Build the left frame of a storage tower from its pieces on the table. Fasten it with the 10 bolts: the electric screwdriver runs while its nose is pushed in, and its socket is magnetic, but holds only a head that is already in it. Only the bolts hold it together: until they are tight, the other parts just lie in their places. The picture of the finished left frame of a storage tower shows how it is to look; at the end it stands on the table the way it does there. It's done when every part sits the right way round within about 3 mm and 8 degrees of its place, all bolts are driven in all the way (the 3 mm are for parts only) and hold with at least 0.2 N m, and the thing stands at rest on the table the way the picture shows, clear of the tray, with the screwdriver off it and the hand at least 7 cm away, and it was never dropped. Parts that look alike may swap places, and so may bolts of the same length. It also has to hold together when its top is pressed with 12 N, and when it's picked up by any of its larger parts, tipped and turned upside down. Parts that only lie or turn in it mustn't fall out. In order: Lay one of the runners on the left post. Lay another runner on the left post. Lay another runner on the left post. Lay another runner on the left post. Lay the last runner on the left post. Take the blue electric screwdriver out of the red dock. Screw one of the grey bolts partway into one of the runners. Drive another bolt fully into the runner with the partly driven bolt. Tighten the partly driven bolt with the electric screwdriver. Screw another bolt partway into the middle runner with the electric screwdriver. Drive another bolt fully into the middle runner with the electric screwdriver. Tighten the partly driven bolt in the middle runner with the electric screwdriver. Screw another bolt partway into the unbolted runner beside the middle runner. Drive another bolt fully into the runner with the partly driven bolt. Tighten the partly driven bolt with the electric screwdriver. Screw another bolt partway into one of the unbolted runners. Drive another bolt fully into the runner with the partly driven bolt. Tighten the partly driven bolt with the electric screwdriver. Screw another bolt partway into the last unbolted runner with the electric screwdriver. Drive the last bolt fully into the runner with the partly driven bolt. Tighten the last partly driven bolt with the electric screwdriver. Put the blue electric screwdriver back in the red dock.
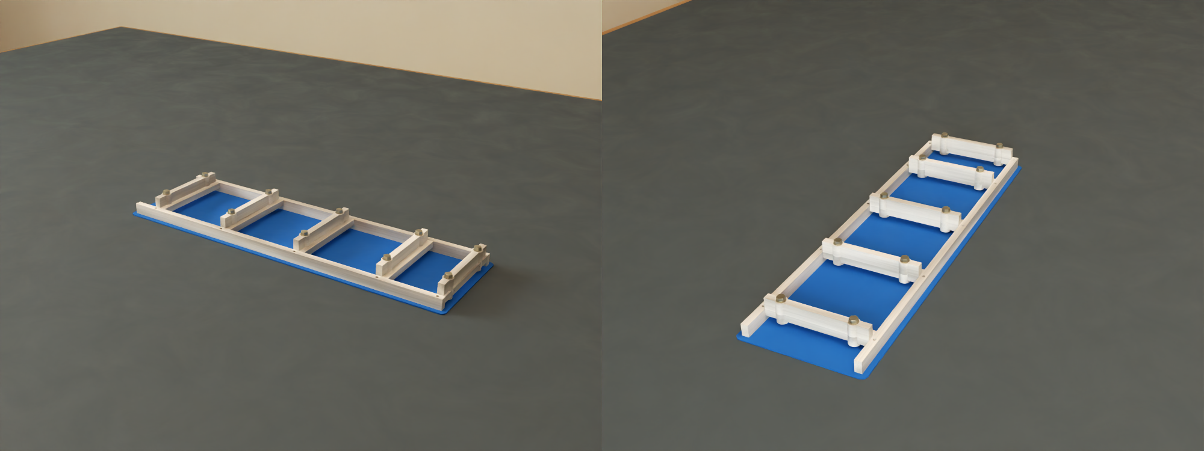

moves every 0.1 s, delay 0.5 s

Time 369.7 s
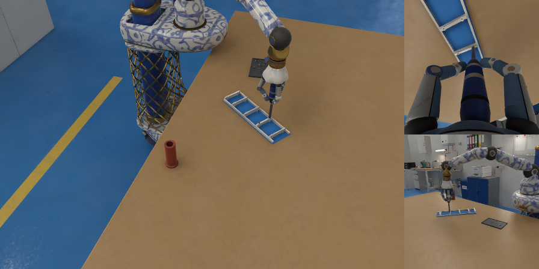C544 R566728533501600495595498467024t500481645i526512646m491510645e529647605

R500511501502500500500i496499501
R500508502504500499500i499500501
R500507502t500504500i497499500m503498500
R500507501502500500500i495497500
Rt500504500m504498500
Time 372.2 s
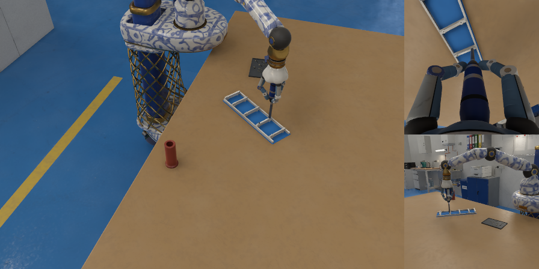C544 R566727534502600499594498467020t500482645i519512646m488507645e528648604

R500503522480500500500
R500505521480500500500t500527483
R500505521481500501500
R500503515487500501500m533482471
hold
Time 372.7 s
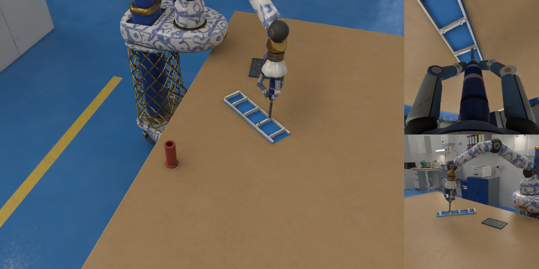C544 R567728539501598480595493468020t500482645i520512646m488507645e530633615

hold
hold
hold
hold
R500499500
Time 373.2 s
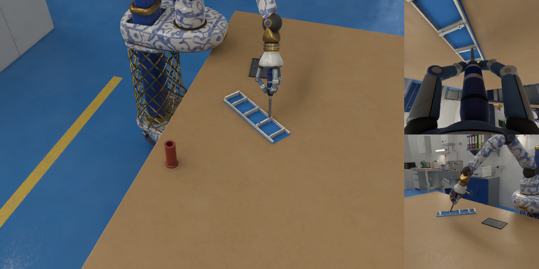C544 R567729548500587450595484472020t500482645i520512646m488507645e539623636

hold
Rm533482472
hold
hold
hold
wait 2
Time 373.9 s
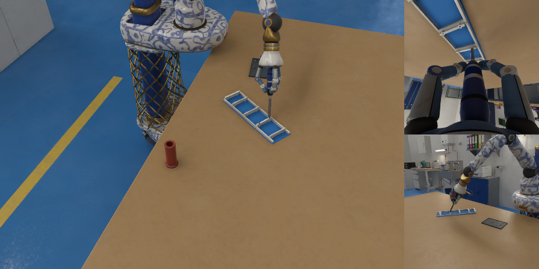C544 R567729548499586449595484472020t500482645i520512646m488507645e540624636

hold
R500495500m534483472
R500491500t500528482e499492500
R500491500i464479472
hold
Rm533482472
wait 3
R500499501
hold
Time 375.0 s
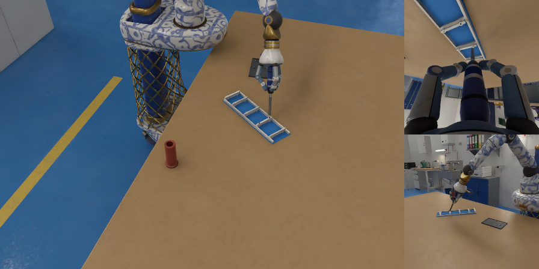C544 R567727548499586449595484472020t500482645i520512646m488508645e540622636

hold
Rm534483472
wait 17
Rm533483473
hold
hold
hold
hold
R500498502
R500496507
R501494515500499501500
R503492525501497502500
R505490534503493504500
R507489539505488507500
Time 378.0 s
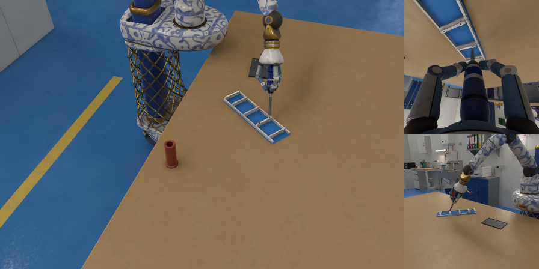C544 R567727548499586449595484472020t500483645i520512646m488508645e540622636

R508490541507482509500
R508493542509477511500
R507494542511474512500
R507495542511473511500m533484473
R507496542511472510500
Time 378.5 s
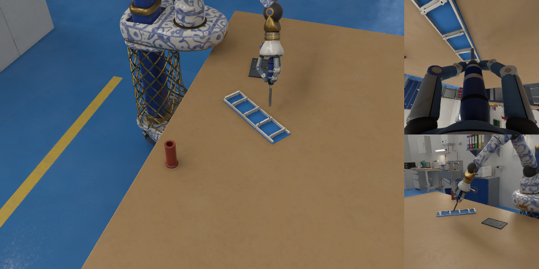C544 R569723560500587451597488479020t500483645i520512646m488508645e539617643

R507497543511471509500
R507498543511471508500
R507498543511471507500
R507498543511471506500
R507498542511470505500
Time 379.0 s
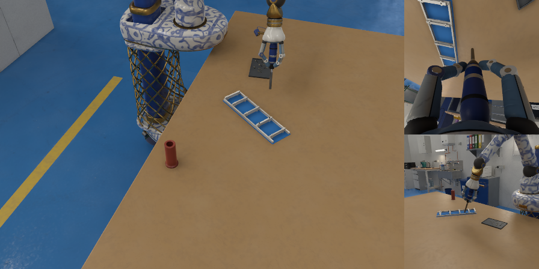C544 R573720582501594466598507521020t500483645i520512646m488508645e530610647

R507499541511471503500
R506501538511473502500
R505504534509477501500
R505509528506483500500
R504513522504490500500
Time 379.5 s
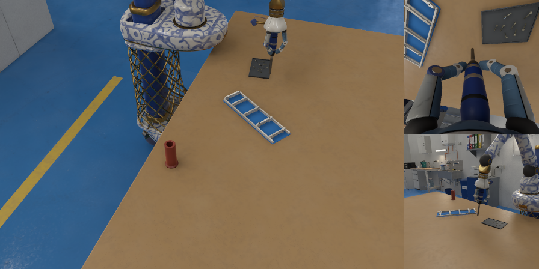C544 R577719604501599485573510568020t500483645i519512646m488508645e524606647

R503515515
R502513508501499500500
R501509504
R500505502
R500502501
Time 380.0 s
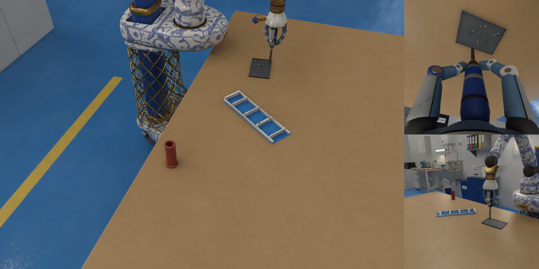C544 R581722622502600499540500592020t500483645i519512646m488508645e523606646

hold
hold
hold
hold
Ri464478471
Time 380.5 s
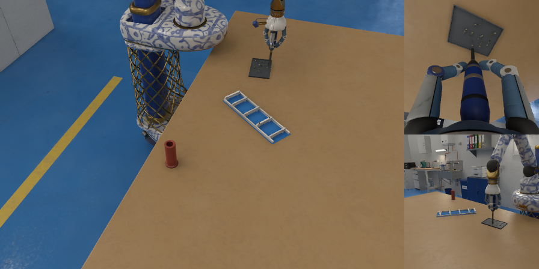C544 R582728625502600501538499592020t500483645i519512646m488508645e526608645

hold
hold
hold
hold
hold
hold
hold
hold
hold
Rm533484474
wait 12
Ri464479471
hold
hold
R498499500
R496499499
R494500499i464478471
R494502499
R496502499
R498502499
hold
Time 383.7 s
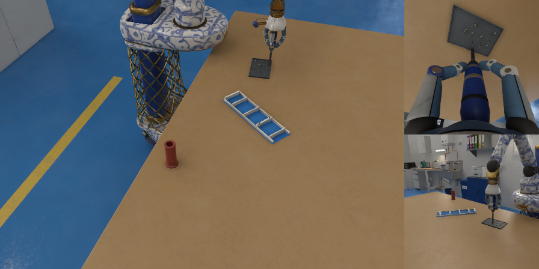C544 R581728625502600501538499592020t500483645i519512646m488508646e526608645

hold
hold
hold
hold
hold
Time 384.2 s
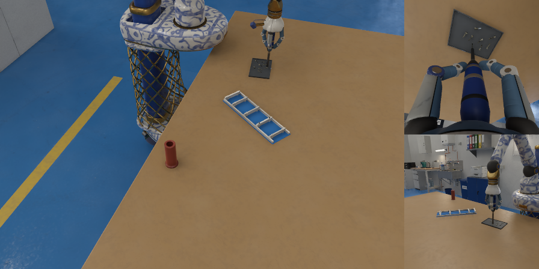C544 R579729625502600501538499592020t500483645i519512646m488508646e525608644

R500500500
hold
R500500500
R499500500
R499501500m533485474
hold
R500500500
R500500500m533484474
R500499500
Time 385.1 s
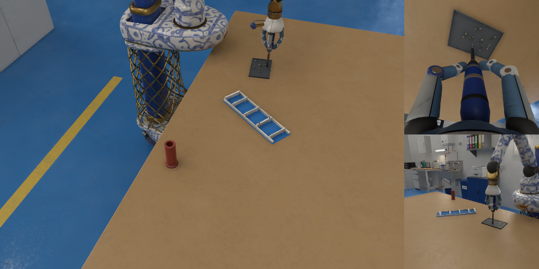C544 R579730625502600501538499592020t500483645i519512646m488508646e526608644

hold
hold
hold
hold
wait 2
R500499499500499500500
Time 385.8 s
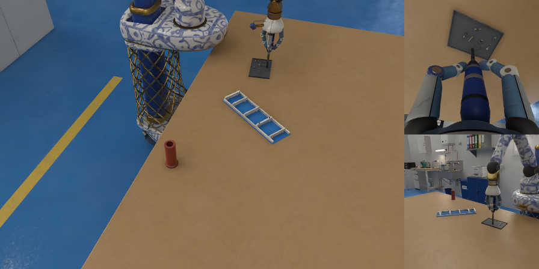C544 R579730625502600501538499592020t500483645i519512646m488508646e526608644

R500499496500496500500
R499500492500492500500
R499500487500488500500
R499500484500484500500
R499500482500482500500
R498500482500483500500
R495500486500486500500
R490500490500490500500
R485500495i463478470
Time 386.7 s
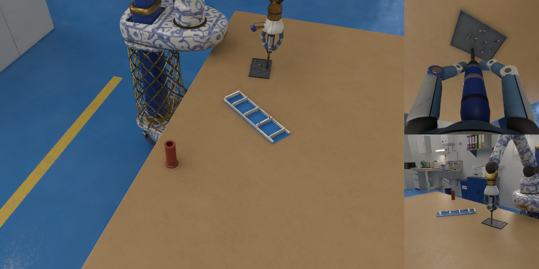C544 R579730621502600501528499596020t500483645i519512646m488508646e525609642

R482500499
R481500500
R481500501
R481500500
R482500500i464478470
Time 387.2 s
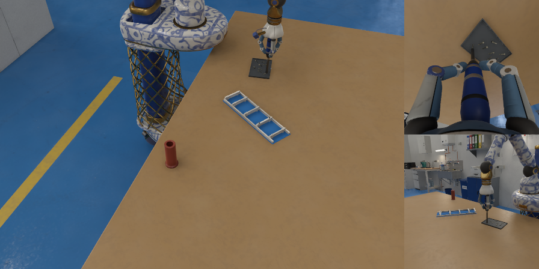C544 R577730614502600502502498600020t500483645i519513646m488508646e523610636

R484500499
R487500498
R492500498
R496500498
R498500499
